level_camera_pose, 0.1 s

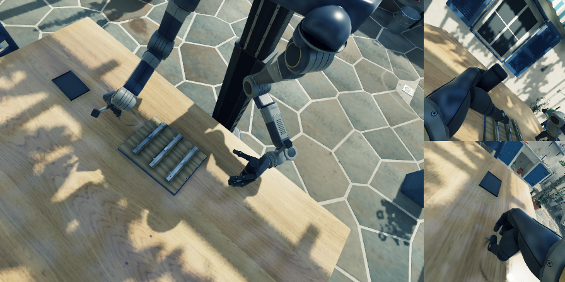R -285 868 522, -3 100 -2, -65 0 76, 2, tips 18 35 106, 18 60 108, 7 43 74, -10 40 66, -21 39 59. L 208 733 255, -98 4 17, 18 12 98, 96, tips 15 11 123, 21 -102 125, 4 -105 125, -13 -107 121, -28 -104 102. Base. Camera 907, 15 89 42, 99 -17 0
R429717381497600498435500576002t500500500i500500500m500500500r500500500l500500500 L552683314402504517518512598096t500500500i500500500m500500500r500500500l500500500 B500500500

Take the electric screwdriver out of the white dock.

R429717381497600498435499576002i499500500 L552683314402504517518512598002t515446496i500564469m501561471r501555488l502532507
